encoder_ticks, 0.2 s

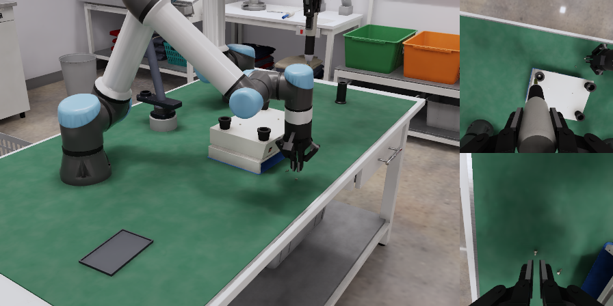R joints 16 27 102 131 82 96, 594 -91 56, -3 14 -99, -99 -17 0, 8. L joints 16 0 80 80 90 26, 492 152 417, 0 -1 -100, 17 -98 1, 34. Camera 1165 -1284 704, -51 75 -43, 83 56 1
2230,2360,3209,3537,2982,3144,8,2235,2051,2954,2963,3071,2348,34

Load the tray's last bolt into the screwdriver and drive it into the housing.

2239,2383,3213,3569,2983,3160,9,2235,2051,2952,2961,3071,2348,25
